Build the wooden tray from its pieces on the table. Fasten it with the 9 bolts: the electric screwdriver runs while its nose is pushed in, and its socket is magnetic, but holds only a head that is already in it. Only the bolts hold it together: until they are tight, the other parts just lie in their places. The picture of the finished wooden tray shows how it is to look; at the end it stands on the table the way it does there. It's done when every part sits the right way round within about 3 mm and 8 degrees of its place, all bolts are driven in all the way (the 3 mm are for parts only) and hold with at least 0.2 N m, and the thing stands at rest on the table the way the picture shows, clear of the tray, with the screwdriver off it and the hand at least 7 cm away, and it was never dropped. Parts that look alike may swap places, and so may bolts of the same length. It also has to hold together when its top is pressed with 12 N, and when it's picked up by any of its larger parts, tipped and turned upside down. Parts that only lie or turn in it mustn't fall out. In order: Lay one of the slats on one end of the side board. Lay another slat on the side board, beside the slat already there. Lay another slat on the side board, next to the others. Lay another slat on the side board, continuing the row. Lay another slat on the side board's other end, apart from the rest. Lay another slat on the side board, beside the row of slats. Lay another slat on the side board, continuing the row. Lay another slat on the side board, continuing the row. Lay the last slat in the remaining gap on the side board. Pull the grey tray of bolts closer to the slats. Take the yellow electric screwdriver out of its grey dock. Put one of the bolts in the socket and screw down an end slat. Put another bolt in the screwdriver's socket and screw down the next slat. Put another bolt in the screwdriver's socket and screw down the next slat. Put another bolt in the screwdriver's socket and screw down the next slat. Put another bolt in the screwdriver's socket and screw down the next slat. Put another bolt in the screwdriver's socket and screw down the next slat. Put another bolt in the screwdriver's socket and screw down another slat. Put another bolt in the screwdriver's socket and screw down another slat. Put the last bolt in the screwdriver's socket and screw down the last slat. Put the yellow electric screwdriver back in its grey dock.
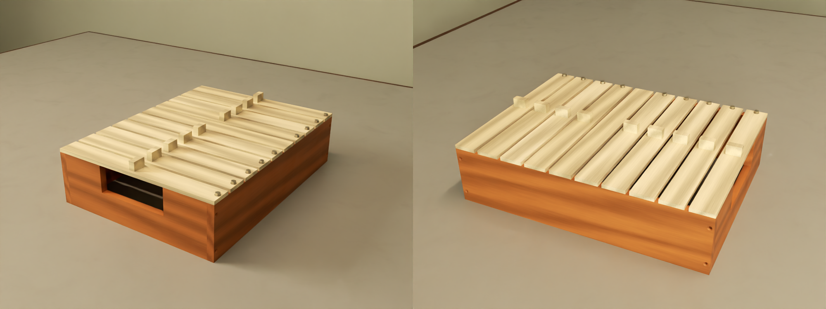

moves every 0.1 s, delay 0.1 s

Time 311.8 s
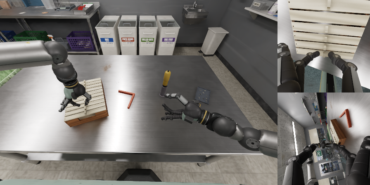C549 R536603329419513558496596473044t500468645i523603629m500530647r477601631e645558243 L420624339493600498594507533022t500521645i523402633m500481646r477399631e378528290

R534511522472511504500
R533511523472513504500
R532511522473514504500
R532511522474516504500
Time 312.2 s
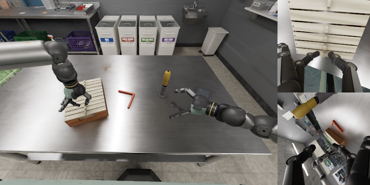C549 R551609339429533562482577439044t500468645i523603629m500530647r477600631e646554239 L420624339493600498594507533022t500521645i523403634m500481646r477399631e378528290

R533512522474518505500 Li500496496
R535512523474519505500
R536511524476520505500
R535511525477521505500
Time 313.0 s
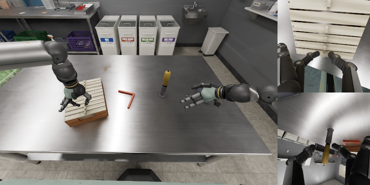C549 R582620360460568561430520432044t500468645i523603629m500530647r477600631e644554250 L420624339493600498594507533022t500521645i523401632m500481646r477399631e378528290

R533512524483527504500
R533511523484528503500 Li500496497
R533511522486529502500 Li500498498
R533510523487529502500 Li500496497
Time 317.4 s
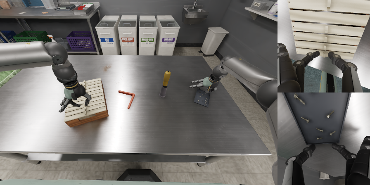C549 R626653391513596525412500547045t500467645i523603629m500530646r477600631e609562303 L420625338493600498594507533022t500521645i523399631m500481646r477399631e378528289

R488503473491499504500
R488503473493500503500
R487503473495500502500m500502501e514498490
R487503473 Le502501501
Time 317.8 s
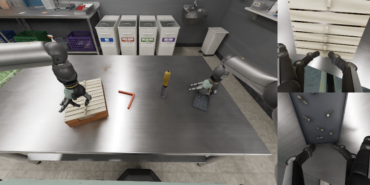C549 R621652382509598517411500546045t500468645i523603629m500530646r477600631e615560299 L420624338493600498594507533022t500521645i523399631m500481646r477399631e378528289

R487503473
R488503474
R488504474
R488504475m500502501
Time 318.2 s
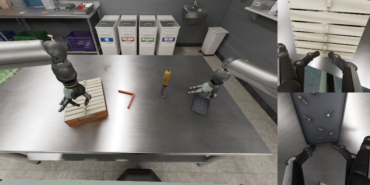C549 R616652373508598517411500546045t500468645i523603629m500531646r477600631e622559292 L420623338493600498594507533022t500521645i523399631m500481646r477399631e378528289

R488504476
R490504477
R491504479
R491503480
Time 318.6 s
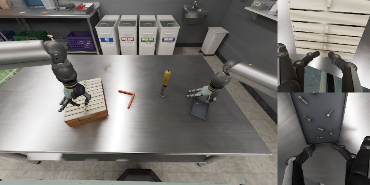C549 R612652366508598517411499546045t500468645i523603629m500531646r477600631e627559287 L420624338493600498594507533022t500521645i523399631m500481646r477399631e378528289

R491503481
R492502483m500503501
R494499486t500499501
R496494489
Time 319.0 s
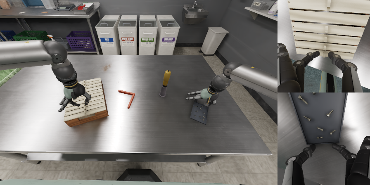C549 R610651361508598516411500546046t500468645i523603629m500531647r477600631e629559283 L420624338493600498594507533022t500521645i523399631m500481646r477399631e378528289

R497487493
R496479492t500499500m500501500
R494473488t500500499m500499499
R491471484m500498499e505483494
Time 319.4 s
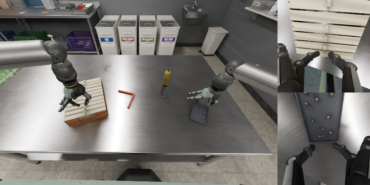C549 R608644357508598516411500546048t500467645i523603629m500533647r477600631e631556281 L420623338493600498594507533022t500521645i523399631m500481646r477399631e378528289

R490471483e505477494
R492476485e503479495
R494482488 Le501504501
R497489493e500492499
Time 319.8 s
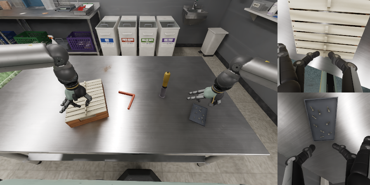C549 R604636351508598516411500546047t500467645i523603629m500532646r477600631e634552278 L420626339493600498594507533022t500521645i523399631m500481646r477399631e378529290

R499496496 Le501506499
Re498495502
hold
hold
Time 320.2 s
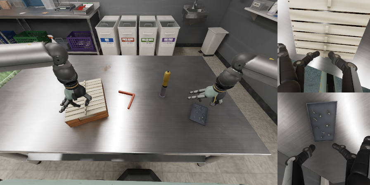C549 R604634351508598516411500546047t500467645i523603629m500532646r477600631e634549277 L420625338493600498594507533022t500521645i523399631m500481646r477399631e378529290

hold
hold
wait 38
R500495499 L500496499
R500488499e499489502 L500488499e501489502
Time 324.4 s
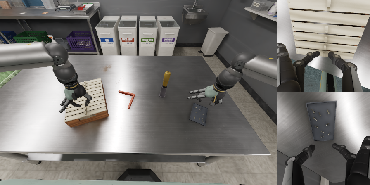C549 R604634350508598515411500546047t500467645i523603629m500532646r477600631e634549277 L420625338493600498594507533022t500521645i523399631m500481646r477399631e378529290

R499480499e499479502 L500480499e501480502
R499475499e499474502 L500475499e501474502
R500474499e499475502 L499474498e501474502
R500475499e499477502 L499476499e501476502
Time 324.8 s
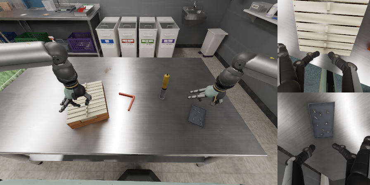C549 R604633350508598516411500546047t500467645i523603629m500532646r477600631e634547277 L420624338493600498594507533022t500521645i523399631m500481646r477399631e378527290

R500481499e499482502 L500481500e501482503
R499489499 L500489500
hold
hold
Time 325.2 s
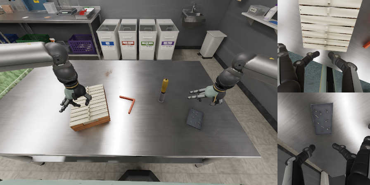C549 R604634350508598515411500546047t500467645i523603629m500532646r477600631e634549278 L420625339493600498594507533022t500521645i523399631m500481646r477399631e378529290

hold
hold
L500499498
hold
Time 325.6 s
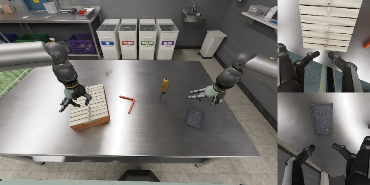C549 R604634350508598515411500546047t500467645i523603629m500532646r477600631e634549277 L420625338493600498594507533022t500521645i523399631m500481646r477399631e378529290

R500499499
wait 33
Rt500499501m500501501
Rt500489504m500510503
Rt500474504m500526503
Rt500464500m500536500
Rt500467497m500532497
